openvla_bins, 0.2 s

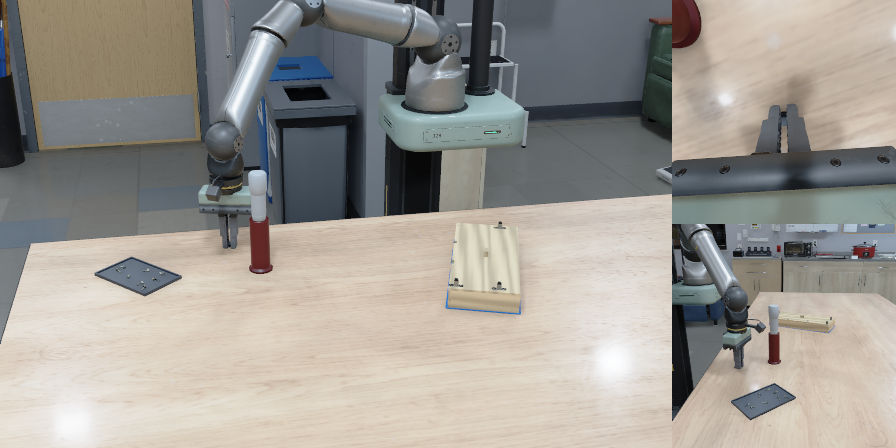R -225 38 1841, 0 92 40, -100 -3 9, 6. Base. Camera 771, 0 -92 -39

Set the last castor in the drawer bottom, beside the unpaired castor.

130 125 128 128 125 127 0 128 128 128
